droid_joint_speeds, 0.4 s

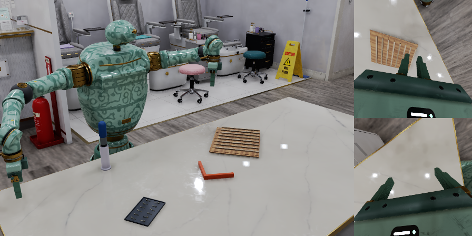R joints 108 76 -117 54 -102 88 60, 440 -678 74, 0 0 -100, -94 35 0, 108. L joints 112 66 -77 106 155 -141 -44, 466 358 281, 0 0 -100, -63 77 0, 20. Torso joints 240. Base. Camera 1695 -980 816, -70 61 -38, 66 75 0

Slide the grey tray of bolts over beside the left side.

[-0.01, -0.01, 0.00, -0.01, 0.01, 0.00, 0.00, 0.02, 0.00, -0.01, 0.00, -0.01, 0.00, 0.00, 0.00, 0.81, 0.000, -0.028, -0.116, 0.461]
